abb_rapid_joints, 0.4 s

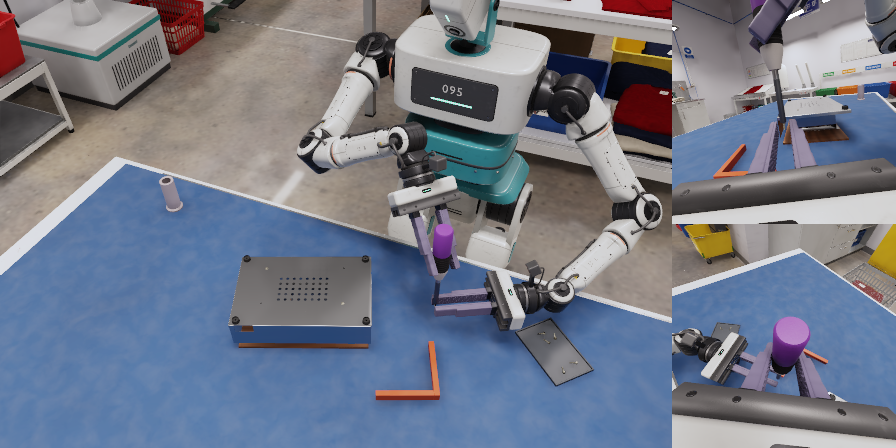R joints 68 4 -56 96 47 -83 26, 527 141 249, 46 53 -71, 76 -66 0, 36. L joints 6 45 -26 96 -34 34 -105, 514 137 109, 56 -83 2, -83 -56 0, 20. Torso joints 317. Base. Camera 1268 360 1111, -61 -38 -70, -49 87 -5
T_ROB_R: MoveAbsJ [68.4,3.8,-55.7,96.4,47.3,-82.7,25.6], vmax, fine, tool0;
T_ROB_R: g_MoveTo 35.9;
T_ROB_L: MoveAbsJ [6.1,44.5,-25.6,96.1,-33.6,34.2,-105.3], vmax, fine, tool0;
T_ROB_L: g_MoveTo 19.9;
Set_torso [316.9];
Set_base [0.0,0.0,0.0];

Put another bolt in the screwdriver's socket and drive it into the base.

T_ROB_R: MoveAbsJ [70.2,6.3,-52.6,96.5,50.7,-84.2,23.0], vmax, fine, tool0;
T_ROB_R: g_MoveTo 0.4;
T_ROB_L: MoveAbsJ [3.6,49.5,-24.4,97.3,-32.0,34.8,-101.9], vmax, fine, tool0;
Set_base [-0.1,0.1,0.0];
